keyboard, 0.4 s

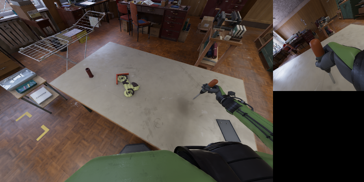R 499 532 423, -61 42 67, 76 7 65, 3, tips 16 46 122, 22 64 123, 6 63 124, -10 41 61. Base. Head -5 54. Camera 1449, 0 81 59, 100 0 0

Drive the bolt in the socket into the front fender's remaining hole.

> a1 r8 s1 q2 x3 thumb -1 -1 1 index 1 1 0 ring 0 1 -2
